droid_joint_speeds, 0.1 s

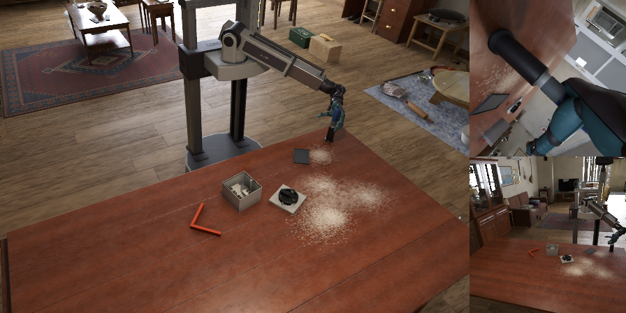R joints -42 71 163 -79 -80 12, 641 239 902, 19 -97 -12, 95 22 -21, 93, tips 15 -10 122, 21 103 119, 4 104 123, -12 103 121, -29 100 99. Torso joints 678. Base. Camera 1667 -894 1919, -65 38 -66, 47 88 3

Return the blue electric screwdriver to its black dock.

[0.00, 0.00, 0.000, 0.00, 0.00, 0.00, 0.00, 0.000, 0.000, 0.000, 0.000, 0.000, 0.000, 0.000, 0.000, 0.000, 0.000, 0.000, 0.000, 0.000, 0.000, 0.000, 0.000, 0.000, 0.000, 0.00]
